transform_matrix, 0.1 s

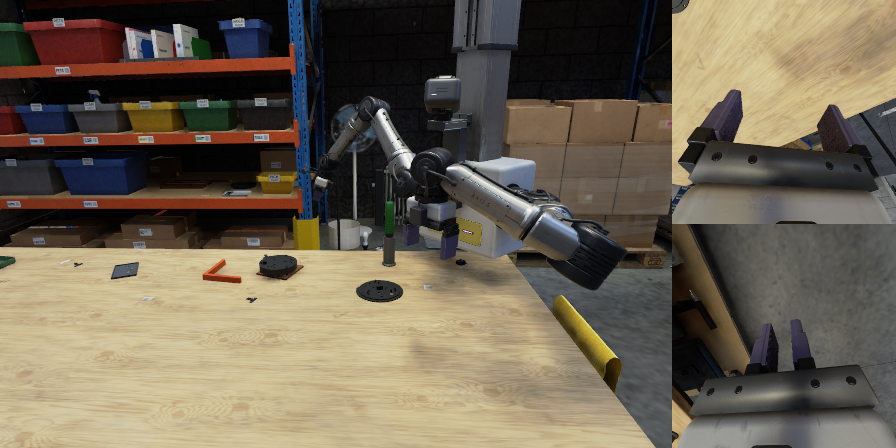R 83 -785 102, 23 -25 -94, -73 -69 0, 19. L 448 226 251, 0 0 -100, 0 100 0, 94. Base. Camera 1110 814 583, -55 -78 -31, -81 58 -3
right matrix: 0.647 -0.726 0.232 0.083 -0.682 -0.687 -0.249 -0.785 0.340 0.003 -0.940 0.102; gripper: 0.019
left matrix: -1.000 -0.001 0.000 0.448 -0.001 1.000 -0.002 0.226 0.001 -0.002 -1.000 0.251; gripper: 0.094
base: 0.000 0.000 0.000

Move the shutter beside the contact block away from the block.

right matrix: 0.647 -0.726 0.232 0.083 -0.683 -0.687 -0.248 -0.785 0.340 0.002 -0.941 0.116; gripper: 0.016
left matrix: -1.000 -0.001 0.000 0.448 -0.001 1.000 -0.002 0.226 0.000 -0.002 -1.000 0.251
